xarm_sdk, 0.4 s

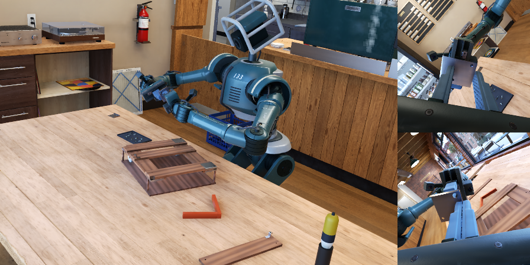R 443 -13 267, 1 100 0, 87 -1 -49, 0. L 420 13 272, -1 -100 0, -49 1 -87, 31. Base. Camera 1005 1677 803, -38 -85 -36, -92 38 8
right.set_servo_cartesian([443.1, -13.0, 266.6, -89.5, -60.4, -1.1])
right.set_gripper_position(0)
left.set_servo_cartesian([420.5, 13.1, 271.6, -90.2, -29.5, 179.8])
left.set_gripper_position(239)
base.move(0.0, 0.0, 0.0)

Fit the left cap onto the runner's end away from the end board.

right.set_servo_cartesian([441.5, -12.5, 264.1, -90.2, -60.4, -0.2])
right.set_gripper_position(3)
left.set_servo_cartesian([421.2, 13.3, 273.6, -90.1, -29.6, 179.7])
left.set_gripper_position(1)
base.move(0.0, 0.1, 0.0)
